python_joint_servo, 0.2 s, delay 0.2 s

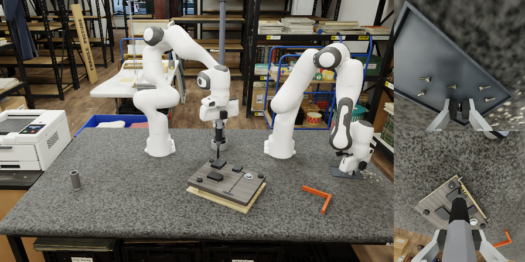R joints 16 -31 43 150 25 55 15, 260 -19 277, 1 0 -100, -42 91 0, 32. L joints -51 21 -2 154 9 5 -32, 280 686 16, 0 0 -100, -51 86 0, 7. Camera 1585 -92 879, -90 -3 -44, -3 100 0
right.servo_j([0.280, -0.539, 0.755, 2.625, 0.431, 0.962, 0.268])
right.gripper.move(0.032)
left.servo_j([-0.897, 0.365, -0.039, 2.690, 0.161, 0.095, -0.552])
left.gripper.move(0.007)

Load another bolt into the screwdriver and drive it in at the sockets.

right.servo_j([0.280, -0.538, 0.756, 2.626, 0.431, 0.958, 0.267])
right.gripper.move(0.022)
left.servo_j([-0.895, 0.368, -0.039, 2.688, 0.162, 0.094, -0.550])
left.gripper.move(0.008)
